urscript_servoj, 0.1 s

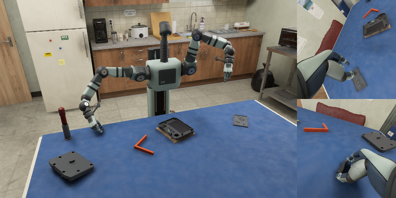R joints 154 69 -46 72 -43 -40 -25, 384 -562 782, 9 56 -83, 99 -16 -1, 25, tips 12 12 104, 12 62 105, 5 37 53, -8 36 47. L joints 165 -3 -57 111 -67 -32 -31, 411 330 1039, -1 0 -100, -87 49 1, 13, tips 13 -21 104, 13 -58 105, 6 -37 62, -8 -34 55. Torso joints 605. Base. Camera 1662 -554 1615, -87 22 -44, 26 96 -3
servoj([2.6810, 1.2122, -0.8014, 1.2546, -0.7559, -0.6896, -0.4412]) # right
rq_move(176) # right
set_thumb([0.012, 0.012, 0.104]) # right
set_index([0.012, 0.062, 0.105]) # right
set_middle([0.005, 0.037, 0.053]) # right
set_ring([-0.008, 0.036, 0.047]) # right
servoj([2.8745, -0.0564, -0.9870, 1.9428, -1.1665, -0.5600, -0.5385]) # left
rq_move(213) # left
set_thumb([0.013, -0.021, 0.104]) # left
set_index([0.013, -0.058, 0.105]) # left
set_middle([0.006, -0.037, 0.062]) # left
set_ring([-0.008, -0.034, 0.055]) # left
set_torso([0.605])
set_base([0.000, 0.000, 0.0000])

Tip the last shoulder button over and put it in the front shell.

servoj([2.6934, 1.3742, -0.6621, 1.1013, -0.7206, -0.8898, -0.3627]) # right
rq_move(224) # right
set_thumb([0.013, 0.023, 0.103]) # right
set_index([0.013, 0.052, 0.104]) # right
set_ring([-0.008, 0.035, 0.048]) # right
rq_move(212) # left
set_thumb([0.013, -0.021, 0.105]) # left
set_index([0.012, -0.058, 0.106]) # left
set_base([0.000, 0.000, -0.0001])
